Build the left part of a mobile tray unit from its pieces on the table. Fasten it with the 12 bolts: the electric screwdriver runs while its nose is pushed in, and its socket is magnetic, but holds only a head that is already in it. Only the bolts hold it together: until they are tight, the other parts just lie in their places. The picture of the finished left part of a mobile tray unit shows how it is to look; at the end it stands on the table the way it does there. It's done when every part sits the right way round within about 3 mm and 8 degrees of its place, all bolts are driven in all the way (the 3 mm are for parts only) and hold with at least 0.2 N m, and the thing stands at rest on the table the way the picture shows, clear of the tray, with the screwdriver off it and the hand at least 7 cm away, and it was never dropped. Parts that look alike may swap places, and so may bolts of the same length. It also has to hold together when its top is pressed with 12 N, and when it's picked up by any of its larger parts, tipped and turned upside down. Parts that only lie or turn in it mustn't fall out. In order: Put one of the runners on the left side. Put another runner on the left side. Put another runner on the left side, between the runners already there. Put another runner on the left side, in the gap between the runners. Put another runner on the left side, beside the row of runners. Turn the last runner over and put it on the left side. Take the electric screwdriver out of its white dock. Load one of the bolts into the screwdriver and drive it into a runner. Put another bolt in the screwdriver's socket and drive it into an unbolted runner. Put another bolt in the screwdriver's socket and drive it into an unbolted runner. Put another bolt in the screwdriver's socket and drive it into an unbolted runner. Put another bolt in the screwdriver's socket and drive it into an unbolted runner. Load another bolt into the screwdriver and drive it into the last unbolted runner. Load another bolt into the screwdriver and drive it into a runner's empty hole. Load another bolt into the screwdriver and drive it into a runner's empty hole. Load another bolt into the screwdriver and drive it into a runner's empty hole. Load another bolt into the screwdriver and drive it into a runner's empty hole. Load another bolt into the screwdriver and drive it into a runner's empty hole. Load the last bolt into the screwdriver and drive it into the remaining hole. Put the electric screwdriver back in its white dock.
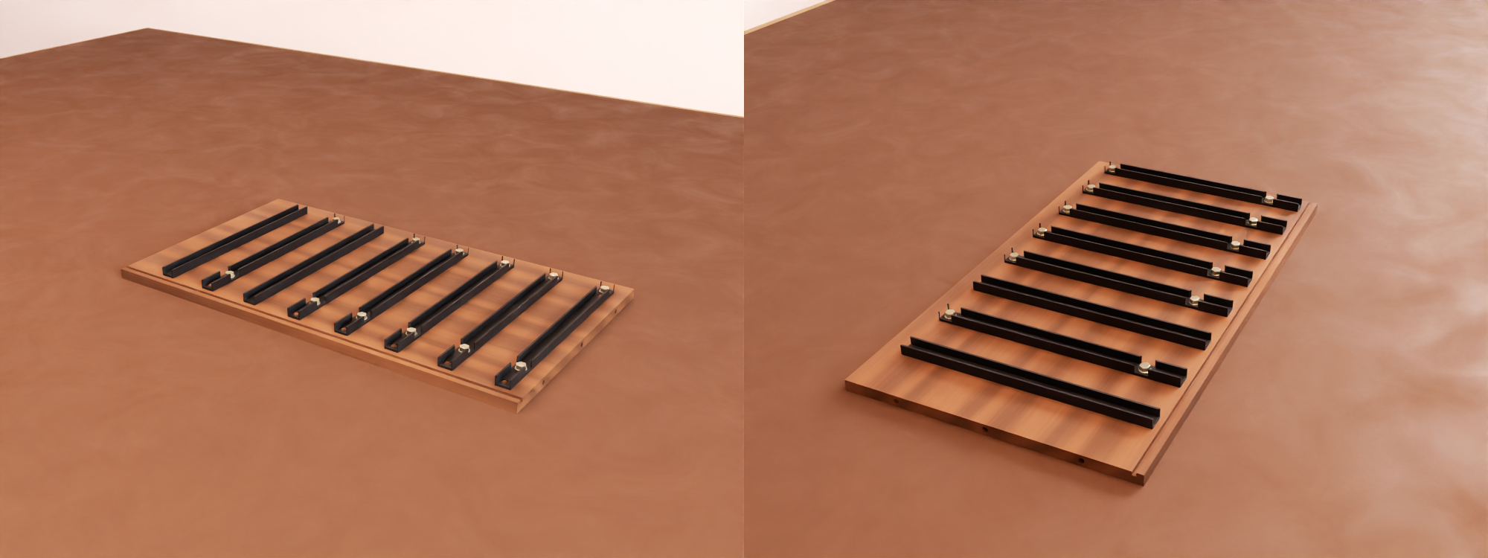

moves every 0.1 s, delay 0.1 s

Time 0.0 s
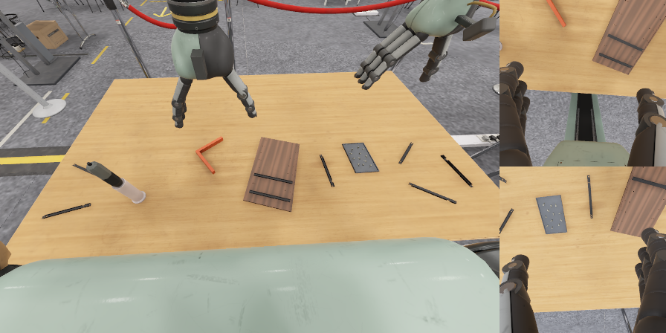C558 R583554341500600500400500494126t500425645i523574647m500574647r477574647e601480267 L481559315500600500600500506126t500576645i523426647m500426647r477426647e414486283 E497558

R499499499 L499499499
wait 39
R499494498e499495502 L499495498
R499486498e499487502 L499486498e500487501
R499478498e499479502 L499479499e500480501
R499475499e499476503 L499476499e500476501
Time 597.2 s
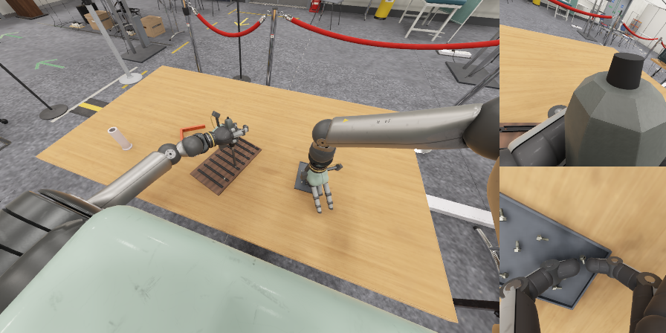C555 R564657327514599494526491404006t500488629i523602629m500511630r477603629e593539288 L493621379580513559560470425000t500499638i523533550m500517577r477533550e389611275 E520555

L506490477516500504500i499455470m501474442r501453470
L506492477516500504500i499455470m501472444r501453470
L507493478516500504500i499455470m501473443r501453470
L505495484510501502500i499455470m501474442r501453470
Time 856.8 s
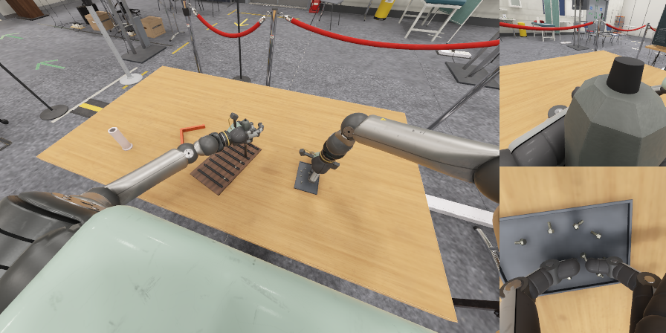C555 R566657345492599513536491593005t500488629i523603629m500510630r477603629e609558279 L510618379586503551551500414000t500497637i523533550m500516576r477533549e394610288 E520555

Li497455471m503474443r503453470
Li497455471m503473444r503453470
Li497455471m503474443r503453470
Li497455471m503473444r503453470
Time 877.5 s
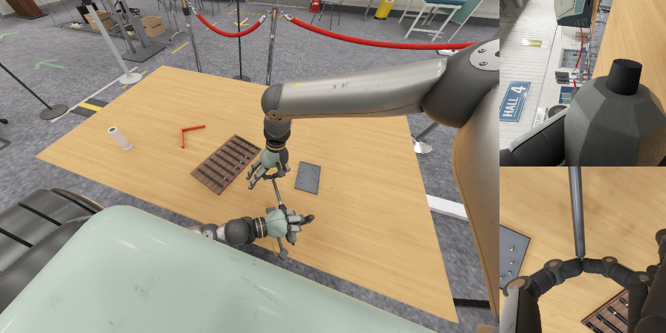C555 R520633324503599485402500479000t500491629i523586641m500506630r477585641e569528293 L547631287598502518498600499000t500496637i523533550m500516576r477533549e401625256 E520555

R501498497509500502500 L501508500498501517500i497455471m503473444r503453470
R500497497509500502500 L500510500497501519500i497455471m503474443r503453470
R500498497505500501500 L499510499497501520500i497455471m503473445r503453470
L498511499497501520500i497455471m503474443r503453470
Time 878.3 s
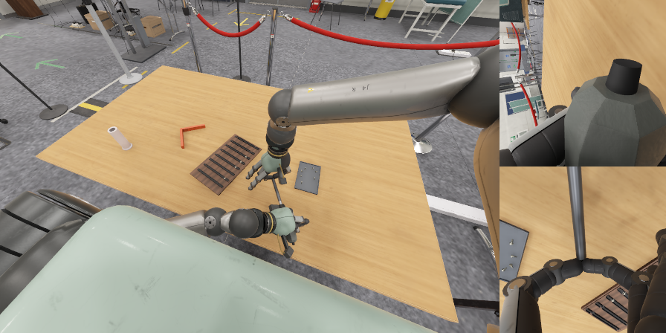C555 R520632324501600497402500479000t500491629i523586641m500506631r477586641e576526292 L545640287584552516449585490000t500496637i523533550m500516576r477533549e407626267 E520555

L495509498497501518500i497455471m503473445r503453470e532497545
L495509498497502518500i497455471m503474443r503453470e540492554
R501500498 L495509497497502517500i497455471m503473445r503453470e549488557
L494508498498501516500i497455471m503474443r503453470e556483559
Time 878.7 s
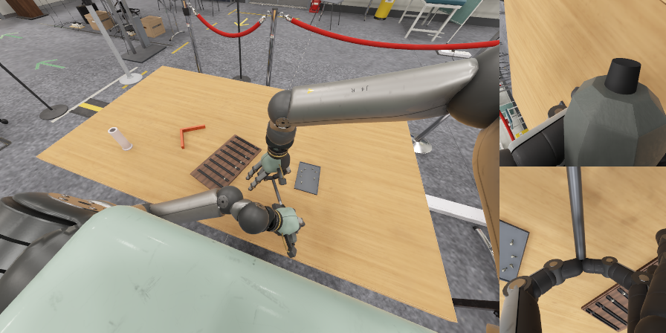C555 R520633324501600497402500479000t500491629i523586641m500506630r477586641e576527292 L542645286569571513430570487000t500496637i523533550m500516576r477533549e419626283 E520555

L494508500498501515500i497455471m503473445r503453470e553474561
R500499500 L496505502499501511500t500486494i497455471m503474443r503453470e537477545
R500499501 L497503502i497455471m503473445r503453470
R499499502 Li497455471m503474443r503453470
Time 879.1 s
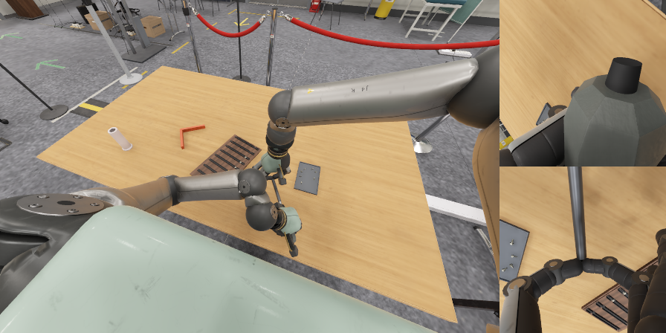C555 R519633324501600497402500479000t500492629i523586641m500506631r477586641e575527292 L540647286558581511420559486000t500497638i523533550m500516576r477533549e436618303 E520555

R498499506 Li497455471m503473445r503453470
R498499509 Li497455471m503474443r503453470
R498498509t500502499m500496498 Li497455471m503473445r503453470
R499498505 L501499499i497455471m503474443r503453470
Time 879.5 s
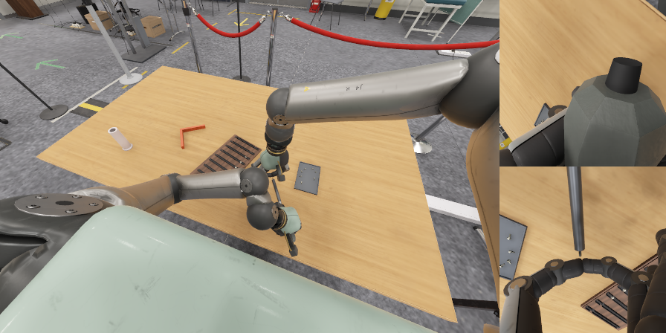C555 R519633327501600497402500479000t500493628i523586641m500505630r477586641e574527292 L539648286557582511419558486000t500497638i523533550m500516576r477533549e438617305 E520555

R500499501 L500499499500500501500i497455471m503473445r503453470
L500499499t500485492i497455471m503474443r503453470
Li497455471m503473445r503453470
Li497455471m503474443r503453470
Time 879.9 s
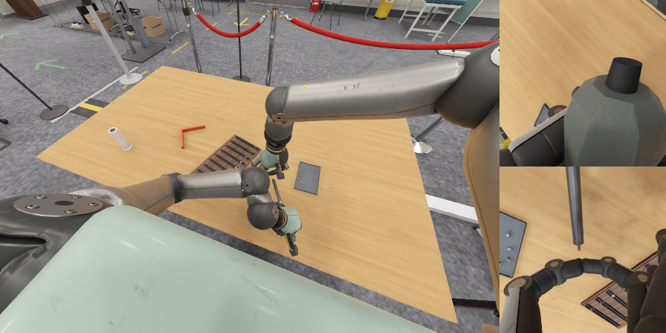C555 R519633328501600497402500479000t500493628i523586641m500504630r477586641e573527292 L540648286556582511419557486000t500497638i523533550m500516576r477533549e438617305 E520555

Li497455471m503473445r503453470
Li497455471m503474443r503453470
Li497455471m503473445r503453470
Lt500485492i497455471m503474443r503453470
Li497455471m503473445r503453470
Li497455471m503474443r503453470
Li497455471m503473445r503453470
Li497455471m503474443r503453470
Li497455471m503473445r503453470
Li497455471m503474443r503453470
Li497455471m503473445r503453470
Li497455471m503474443r503453470
Li497455471m503473445r503453470
Li497455471m503474443r503453470
Li497455471m503473445r503453470
Li497455471m503474443r503453470
Li497455471m503473445r503453470
Li497455471m503474443r503453470
Li497455471m503473445r503453470
Li497455471m503474443r503453470
Li497455471m503473445r503453470
Li497455471m503474443r503453470
Li497455471m503473445r503453470
Li497455471m503474443r503453470
Lt500486493i497455471m503473445r503453470
Li497455471m503474443r503453470
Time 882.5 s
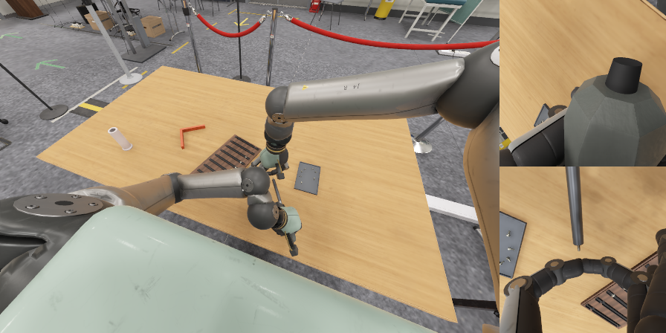C555 R519633328501600497402500479000t500493628i523586641m500504630r477586641e573527292 L540648286556582511419557486000t500496637i523533550m500516576r477533549e438617305 E520555

Li497455471m503473445r503453470
Li497455471m503474443r503453470
Li497455471m503473445r503453470
Li497455471m503474443r503453470
Li497455471m503473445r503453470
Li497455471m503474443r503453470
Li497455471m503473445r503453470
Li497455471m503474443r503453470
Li497455471m503473445r503453470
Li497455471m503474443r503453470
Li497455471m503473445r503453470
Li497455471m503474443r503453470
Li497455471m503473445r503453470
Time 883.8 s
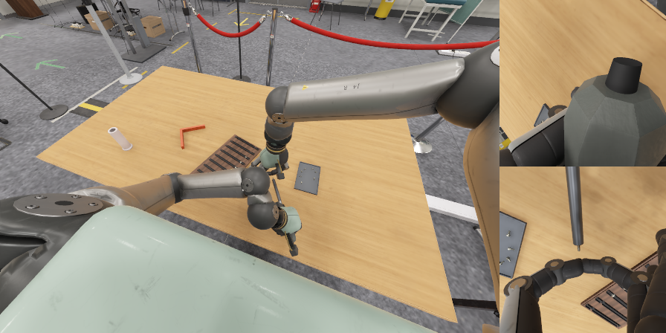C555 R519633328501600497402500479000t500493628i523586641m500504630r477586641e573527292 L540648286556582511419557486000t500496637i523533550m500516576r477533549e438617305 E520555

Li497455471m503474443r503453470
Li497455471m503473445r503453470
Li497455471m503474443r503453470
Li497455471m503473445r503453470
Li497455471m503474443r503453470
Li497455471m503473445r503453470
Li497455471m503474443r503453470
Li497455471m503473445r503453470
Li497455471m503474443r503453470
Li497455471m503473445r503453470
Li497455471m503474443r503453470
Li497455471m503473445r503453470
Li497455471m503474443r503453470
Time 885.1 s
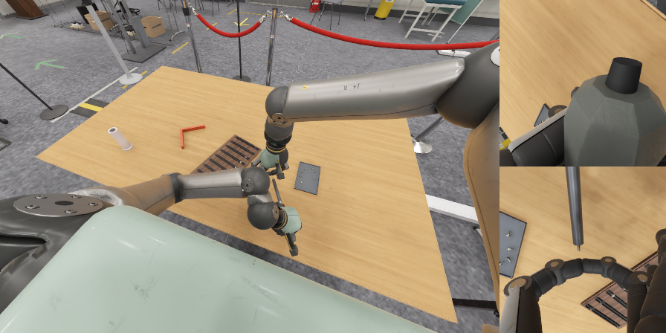C555 R519633328501600497402500479000t500493628i523586641m500504630r477586641e573527292 L540648286556582511419557486000t500496637i523533550m500516576r477533549e438617305 E520555

Li497455471m503473445r503453470
Li497455471m503474443r503453470
Li497455471m503473445r503453470
Li497455471m503474443r503453470
Li497455471m503473445r503453470
Li497455471m503474443r503453470
Li497455471m503473445r503453470
Li497455471m503474443r503453470
Li497455471m503473445r503453470
Li497455471m503474443r503453470
Li497455471m503473445r503453470
Li497455471m503474443r503453470
Li497455471m503473445r503453470
Li497455471m503474443r503453470
Li497455471m503473445r503453470
Li497455471m503474443r503453470
Li497455471m503473445r503453470
Li497455471m503474443r503453470
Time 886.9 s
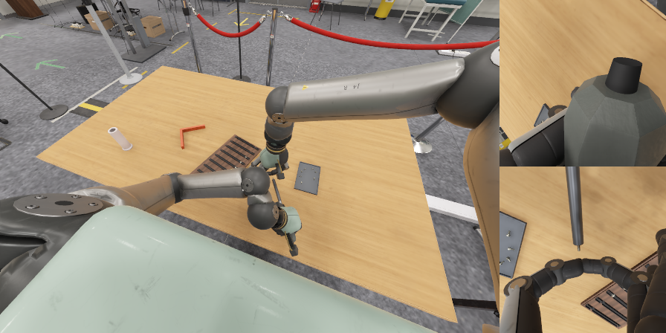C555 R519633328501600497402500479000t500493628i523586641m500504630r477586641e573527292 L540648286556582511419557486000t500496637i523533550m500516576r477533549e438617305 E520555

Li497455471m503473445r503453470
Li497455471m503474443r503453470
Li497455471m503473445r503453470
Li497455471m503474443r503453470
Li497455471m503473445r503453470
Lt500487494i497455471m503474443r503453470
Li497455471m503473445r503453470
Li497455471m503474443r503453470
Li497455471m503473445r503453470
Li497455471m503474443r503453470
R500499503 Lt500486493i497455471m503473445r503453470
R499498509 Li497455471m503474443r503453470
R500496514500496500500i500502498m500498499r500502498 Li497455471m503473445r503453470
R503492518500492500500t500498500i500509494m500502499r500509494 Li497455471m503474443r503453470
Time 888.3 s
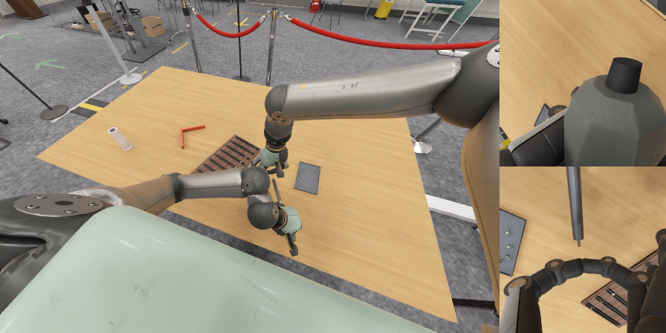C555 R518633330501600497402500479000t500493628i523586641m500504630r477586641e572527293 L540648286556582511419557486000t500496638i523533550m500516576r477533549e438617305 E520555

R508486518499485499500t500495501i500513491m500505500r500513491 Li497455471m503473445r503453470
R512481515499478499500t500495501i500512492m500506500r500511492 Li497455471m503474443r503453470
R517481510499472499500i500509493r500509493e493480494 L498496499499499499500i497455471m503473445r503453470e495498504
R522483504498468499500 L496492501497497497500i497455471m503474443r503453470e488494506
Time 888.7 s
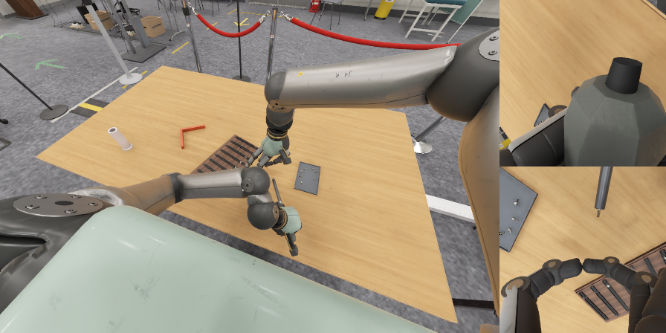C555 R521628338502600496409500458002t500489628i523598633m500508630r477597633e568524292 L540648286556582511419557486000t500496638i523533550m500516576r477533549e438617305 E520555

R523487501498466498500 L493485506493493495500i497455471m503473445r503453470e477490508
R523492500498466498500 L490477511488489492500i497455471m503474443r503453470
R523496500498465498500i500502498 L488471518483486489500i497455471m503473445r503453470
R523498500498465499500e504494496 L487467525480484486500i497455471m503474443r503453470
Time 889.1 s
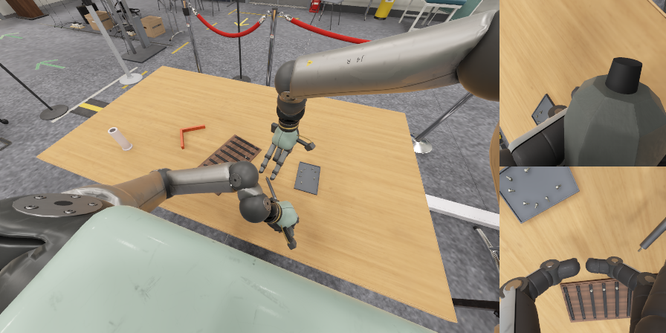C555 R531622340507600495440500420006t500488629i523601631m500511630r477603629e567515289 L537642289562578508426561472000t500496638i523533550m500516576r477533549e429614307 E520555

R522500500498466499500 L489465535479482484500i497455471m503473445r503453470
R523502499498466498500e510501498 L492464543479481484500i497455471m503474444r503453470
R523504498499466498500e514504500 L493464551479481484500i497455471m503473445r503453470
R524508496498466498500e517506499 L492466556478481484500i497455471m503474444r503453470
